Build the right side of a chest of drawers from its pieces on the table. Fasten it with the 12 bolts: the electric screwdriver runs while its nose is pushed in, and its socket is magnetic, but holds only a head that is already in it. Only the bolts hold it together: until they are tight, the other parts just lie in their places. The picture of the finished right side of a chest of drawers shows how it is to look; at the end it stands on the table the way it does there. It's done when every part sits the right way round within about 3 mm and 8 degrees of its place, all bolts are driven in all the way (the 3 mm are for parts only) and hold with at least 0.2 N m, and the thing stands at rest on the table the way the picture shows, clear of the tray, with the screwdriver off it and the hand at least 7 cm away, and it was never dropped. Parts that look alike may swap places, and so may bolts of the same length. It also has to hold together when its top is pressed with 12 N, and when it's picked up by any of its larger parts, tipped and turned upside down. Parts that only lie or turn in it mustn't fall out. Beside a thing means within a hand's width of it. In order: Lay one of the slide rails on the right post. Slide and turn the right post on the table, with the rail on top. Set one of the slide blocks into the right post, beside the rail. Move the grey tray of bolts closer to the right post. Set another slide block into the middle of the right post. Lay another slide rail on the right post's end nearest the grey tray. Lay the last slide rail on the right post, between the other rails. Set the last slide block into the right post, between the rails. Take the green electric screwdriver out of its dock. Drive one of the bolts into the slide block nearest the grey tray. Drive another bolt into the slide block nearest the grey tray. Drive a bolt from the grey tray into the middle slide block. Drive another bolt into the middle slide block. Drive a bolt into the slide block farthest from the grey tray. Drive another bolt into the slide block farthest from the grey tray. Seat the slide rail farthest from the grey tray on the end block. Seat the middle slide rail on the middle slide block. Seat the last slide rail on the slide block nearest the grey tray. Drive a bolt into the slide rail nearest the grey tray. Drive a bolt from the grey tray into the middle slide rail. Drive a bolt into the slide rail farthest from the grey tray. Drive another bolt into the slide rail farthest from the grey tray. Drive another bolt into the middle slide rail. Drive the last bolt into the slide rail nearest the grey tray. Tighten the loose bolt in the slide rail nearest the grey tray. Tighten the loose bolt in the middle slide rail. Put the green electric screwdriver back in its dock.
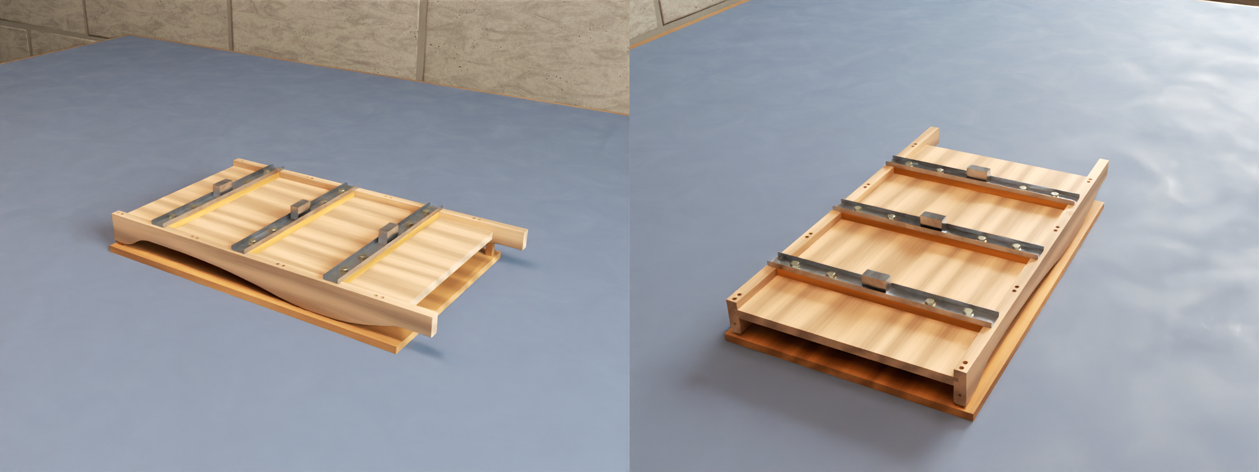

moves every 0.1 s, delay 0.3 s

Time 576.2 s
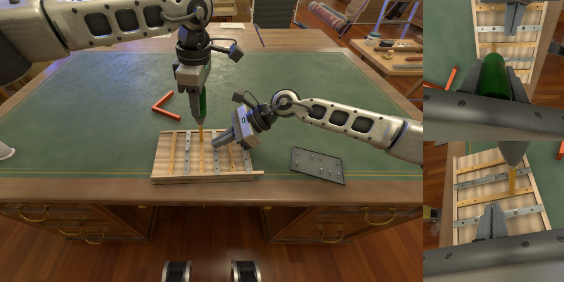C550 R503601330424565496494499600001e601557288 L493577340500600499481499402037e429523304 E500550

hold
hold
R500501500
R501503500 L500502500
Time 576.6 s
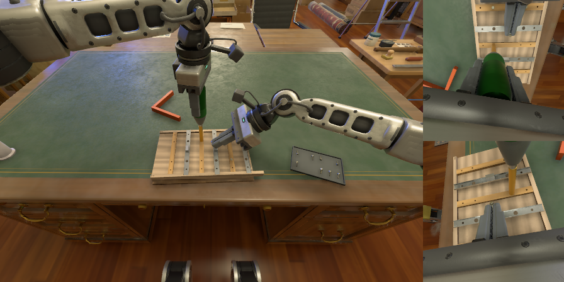C550 R503601330424565496494499600001e601557288 L493577340500600499481499402037e429523304 E500550

R501505500 L500500500
R500506500 L500500500
L500499500
R500502500 L500498500
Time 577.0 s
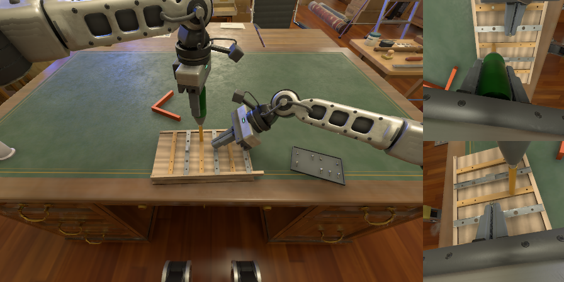C550 R503602330424565496494499600001e601558288 L493576340501600499481499402037e429523304 E500550

L499496500
L499493500
L499489500
L499485499
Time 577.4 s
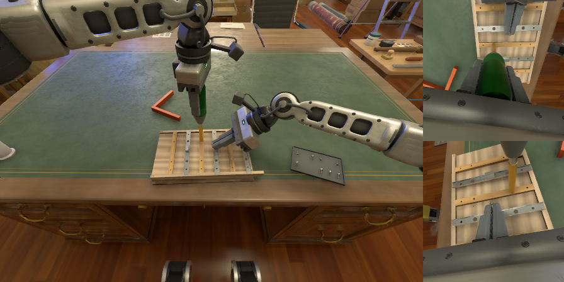C551 R503603330424564496494499600001e601558288 L493576340500600499481499402037e429523304 E500550

R500500500 L499482496
R501494500 L497474492
R501487500500500500500 L495467487
R502481500499499503500 L496463484
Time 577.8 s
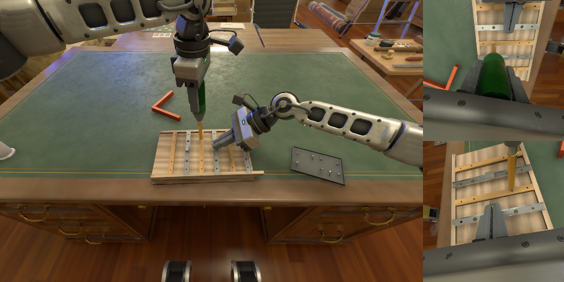C551 R503603330423564496494499600001e601558288 L492572339500600499481499402037e429521304 E500550

R501480501499498506500 L497468484
R500482501499498510500 L497477488
R497486501498497513500 L497486492
R495492501498496516500
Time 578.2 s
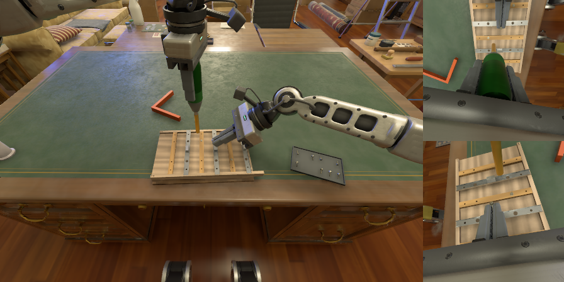C551 R503598330423563495494500600001e602557288 L491559334501600499481499402037e427515302 E500550

R493496501498496518500
R494497501498496518500
R493496500498496517500
R491496500498497515500
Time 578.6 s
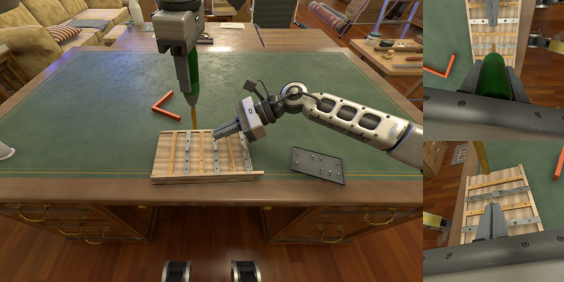C551 R502592330413548490489501599001e602561286 L490553330501600499481499402037e425512301 E500550

R489498499498498511500
R487500498499498507500
R488501498500499505500
R490501498
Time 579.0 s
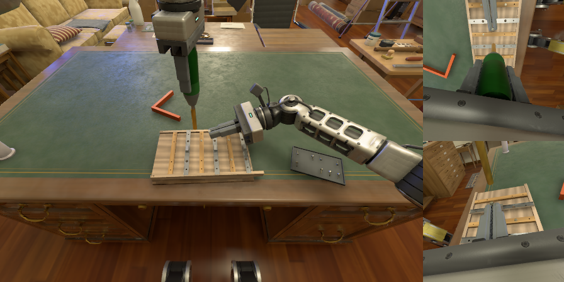C551 R499591331404524483483501599001e596570283 L490553331500600499481499402037e425512301 E500550

R493501499
R497501499
hold
hold
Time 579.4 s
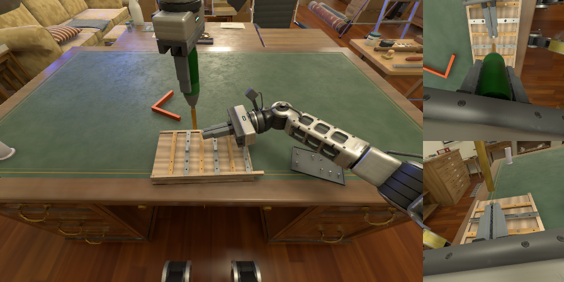C551 R494591330403516482481500598001e592574283 L490553331500600499481499402037e425512301 E500550

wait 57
L501499500
L503499499
L505501499
L506502499
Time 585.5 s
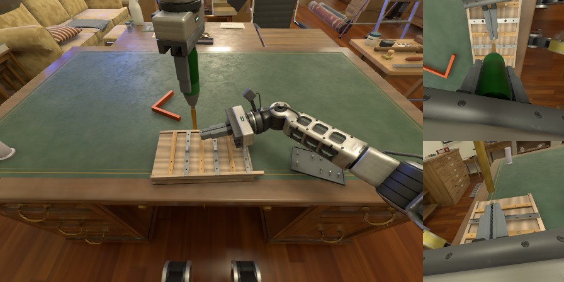C551 R493591330403516482481500598001e591574284 L490553331500600499481499402037e425512301 E500550

L506502499
L505501500501500500500
L504502500
R500499500 L502502499
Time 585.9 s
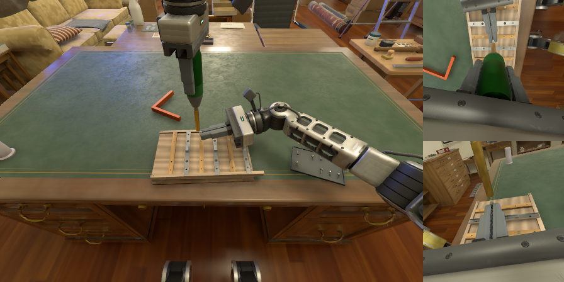C551 R493591330403516482481500598001e591574284 L492554330500600499481499402037e427512301 E500550

L501502499500495500500
L500501500500487500500
L500500500500482500500
L499499499500481500500
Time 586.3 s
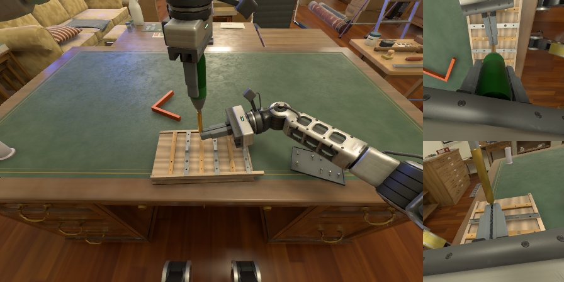C551 R493591330403516482481500598001e591574284 L493555330500600500483500401037e428513302 E500550

L500500499500481500500
L500500499500481500500
L501500500500481501500
L501499500500481500500
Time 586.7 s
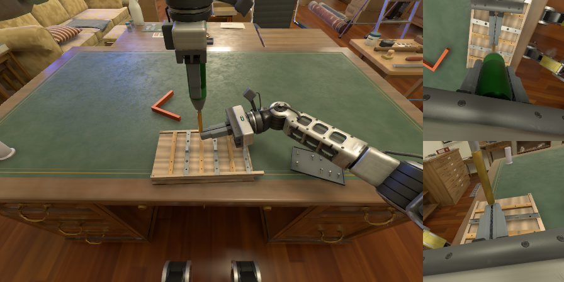C551 R493591330403516482481500598001e591574284 L493556330501600500508500400037e428512302 E500550

L500499500500481500500
L499499499500481500500
L499500499500480500500
L500500499500481500500
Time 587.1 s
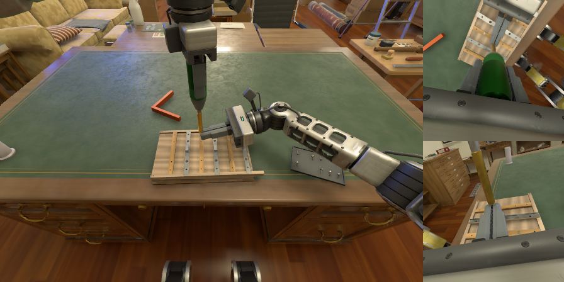C551 R493591330403517482481501598001e591574284 L493556330500600500536500407037e428511302 E500550

L501500499500481501500e501494499
L501500499500481501500
L501499500500481500500
L500500500500481500500
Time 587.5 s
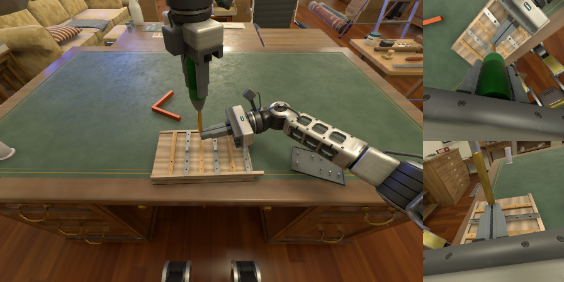C551 R493591330403517481481500598001e591574284 L493556330501600500562500421037e427511301 E500550

L500499499500481500500
L500499499500481500500
L500499499499481500500
L500499500499481500500
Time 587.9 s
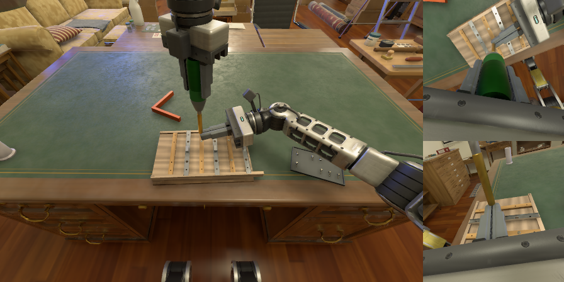C551 R493592330403516481481500598001e591574284 L494557330500600500582500442037e428509301 E500550

L500500499500486500500
L500500499500493500500
hold
hold
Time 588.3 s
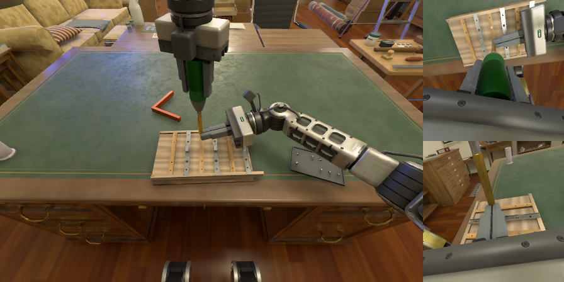C551 R493592330403516481481500598001e591574284 L493557330500600500595499467037e428509301 E500550

hold
hold
hold
hold
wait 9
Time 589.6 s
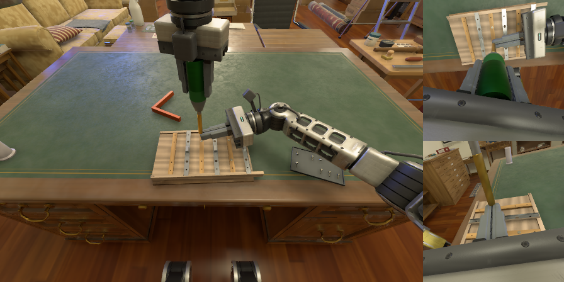C551 R493592330403517482481500598001e591574284 L493557329501600500596500471037e428508301 E500550

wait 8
R500500500500500500515
hold
hold
hold
hold
hold
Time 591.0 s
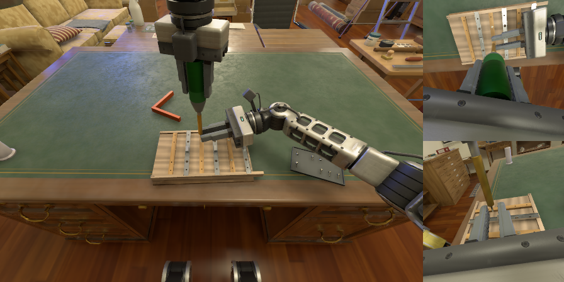C551 R493591330403517482481500598015e591574284 L493557329500600499596500471037e428509301 E500550

hold
hold
hold
R503500501 L500498500
R507499501
